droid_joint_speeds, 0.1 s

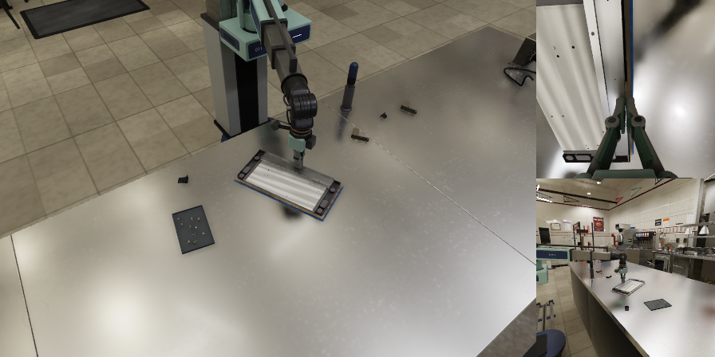R joints 23 86 130 130 0 -86 132, 717 -277 798, 2 -1 -100, -43 90 -1, 0. Torso joints 580. Base. Camera 1354 -819 1647, -56 37 -74, 56 83 -1

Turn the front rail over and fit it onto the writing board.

[-0.02, 0.00, -0.004, -0.004, 0.00, 0.00, 0.02, 1.00, 0.000, 0.000, 0.000, 0.00]
